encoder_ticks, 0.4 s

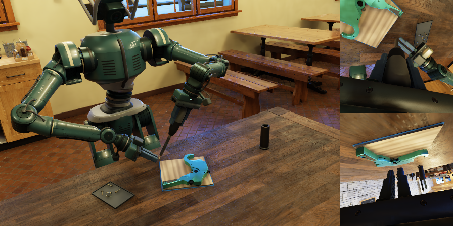R joints 58 46 -99 111 -146 18 25, 414 -23 96, 34 73 -59, -91 42 0, 7. L joints 71 33 -67 92 98 -88 56, 455 69 248, -20 -42 -88, 5 -91 42, 36. Torso joints 440. Base. Camera 1383 -445 740, -81 43 -39, 49 87 -7
2710,2567,924,3307,389,2251,2338,7,2851,2428,1290,3096,3167,1044,2688,36,440,0,0,2048

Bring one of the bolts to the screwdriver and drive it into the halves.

2849,2609,861,3338,659,2424,2261,9,2923,2332,1244,3043,3099,999,2745,0,442,0,0,2048
